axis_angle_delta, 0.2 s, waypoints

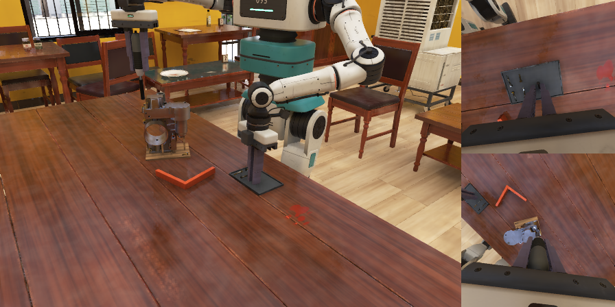R 577 -141 305, 1 0 -100, 50 -87 0, 30. L 482 254 16, 3 -1 -100, 26 97 0, 13. Base. Camera 1214 818 553, -67 -60 -44, -67 74 1

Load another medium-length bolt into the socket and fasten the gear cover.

right position: 0.0 0.0 0.1; gripper: 0.0
left position: 0.1 0.1 0.0; rotation: -0.59 -0.61 0.53 0.1
base: 0.0 0.0 0.0
